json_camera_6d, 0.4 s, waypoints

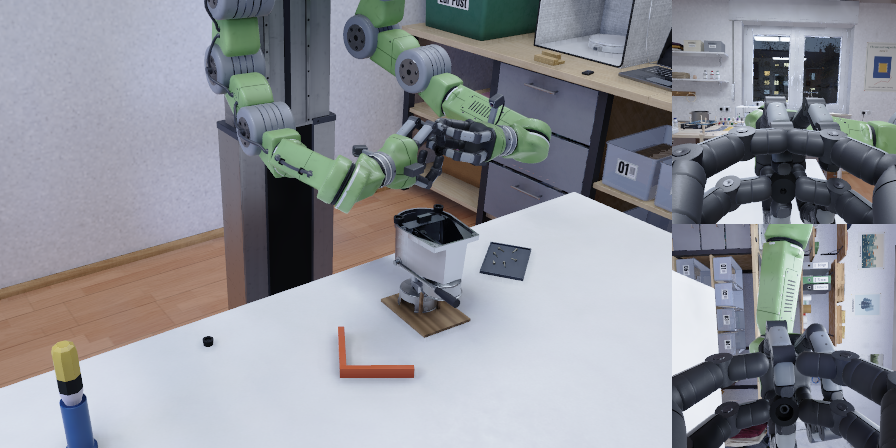R 183 -143 1374, 68 -31 66, 3 -89 -45, 17, tips 18 -17 131, 18 16 131, -18 17 131, -18 -17 131. L 188 -152 1347, -80 6 -60, -57 -38 73, 0, tips 18 7 130, 18 -4 130, -18 -15 130, -18 15 130. Base. Camera 1597, 1 -89 -45
{"right": {"position": [0.183, -0.143, 1.374], "rotation": [-0.731, -0.322, 0.601, 0.027, -0.894, -0.447], "gripper": 0.017, "thumb": [0.018, -0.017, 0.131], "index": [0.018, 0.016, 0.131], "middle": [-0.018, 0.017, 0.131], "ring": [-0.018, -0.017, 0.131]}, "left": {"position": [0.188, -0.152, 1.347], "rotation": [0.185, -0.924, -0.336, -0.571, -0.379, 0.728], "gripper": 0.000, "thumb": [0.018, 0.007, 0.130], "index": [0.018, -0.004, 0.130], "middle": [-0.018, -0.015, 0.130], "ring": [-0.018, 0.015, 0.130]}, "base": [0.000, 0.000, 0.000]}

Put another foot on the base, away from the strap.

{"right": {"position": [0.183, -0.142, 1.374], "rotation": [-0.732, -0.316, 0.604, 0.015, -0.893, -0.449], "gripper": 0.005, "thumb": [0.018, -0.011, 0.131], "index": [0.018, 0.008, 0.131], "middle": [-0.018, 0.018, 0.131], "ring": [-0.018, -0.017, 0.130]}, "left": {"position": [0.188, -0.151, 1.347], "rotation": [0.187, -0.921, -0.341, -0.573, -0.384, 0.724], "gripper": 0.001, "thumb": [0.018, 0.002, 0.126], "index": [0.018, 0.006, 0.124], "middle": [-0.018, -0.007, 0.126], "ring": [-0.018, 0.006, 0.125]}, "base": [0.000, 0.000, 0.000]}
